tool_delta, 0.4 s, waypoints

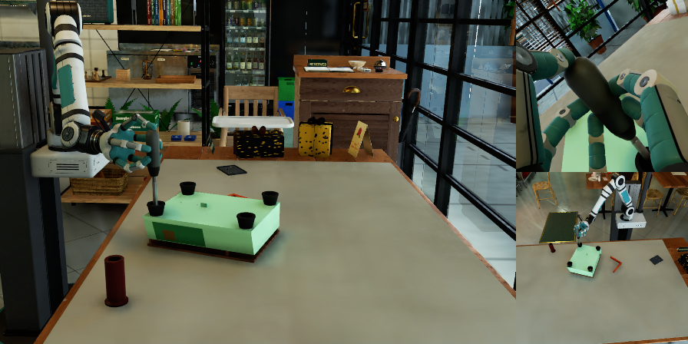R -256 318 1336, 87 0 -50, -3 100 -5, 57, tips 0 -54 145, 20 -5 145, 19 20 144, -22 17 143, -20 -6 145. Base. Camera 573, 0 27 96, 100 -2 0

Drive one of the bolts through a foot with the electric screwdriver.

R500498499500500500485t499531491i456496465m464490480r538494481l544490464 B500500500
